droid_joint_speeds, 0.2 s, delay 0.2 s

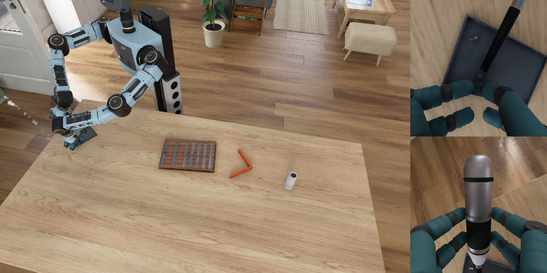R joints 93 9 -117 78 73 -84 -113, 547 -108 84, 28 -43 -86, -96 -17 -23, 26, tips 18 -21 130, 19 21 131, -19 21 131, -19 -21 131. L joints 66 10 -76 47 84 -81 53, 541 47 20, -19 -25 -95, -91 -31 26, 0, tips 1 0 132, 19 -13 105, -19 -13 106, -19 13 106. Torso joints 672. Base. Camera 664 1198 1166, -44 -46 -77, -72 69 -1

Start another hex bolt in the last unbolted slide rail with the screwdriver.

[-0.04, -0.03, -0.02, -0.05, -0.02, 0.02, -0.01, 0.90, 0.000, 0.000, 0.000, 0.000, 0.000, 0.000, 0.000, 0.000, 0.000, 0.000, 0.000, 0.000, -0.01, -0.04, 0.00, -0.08, 0.00, 0.01, -0.04, 1.00, 0.000, 0.000, 0.000, 0.000, 0.000, 0.000, 0.000, 0.000, 0.000, 0.000, 0.000, 0.000, 0.000, 0.000, 0.000, 0.00]
